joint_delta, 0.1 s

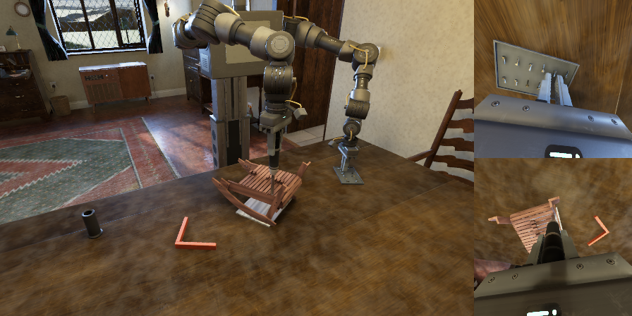R joints 100 5 -125 57 -65 27 -65, 656 -159 298, 0 0 -100, 50 -87 0, 31. L joints 75 32 -131 79 -40 -5 -154, 490 331 23, 0 0 -100, -91 40 0, 10. Torso joints 870. Base. Camera 1287 -552 657, -81 34 -47, 40 92 -2

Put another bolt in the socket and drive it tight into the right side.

R496494495488500507495469 L495496500491503502498500 B500500500
